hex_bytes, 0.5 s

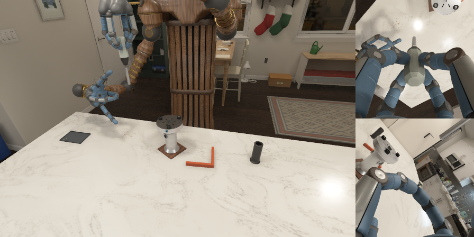R -342 406 861, 86 -2 -52, -51 -18 -84, 0, tips 0 -8 162, 131 0 168, 0 8 162, -131 0 168. L -236 143 820, 0 100 -1, 98 0 -19, 27, tips 0 23 178, 24 0 177, 0 -24 178, -23 1 177. Base. Camera 1434, -2 53 85, 100 5 0

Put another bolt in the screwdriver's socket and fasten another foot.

80073FADB7C6A649FFFFF800800800800800800800800800800800800800800800800800800F03800800800800800800800800800800800800800800800
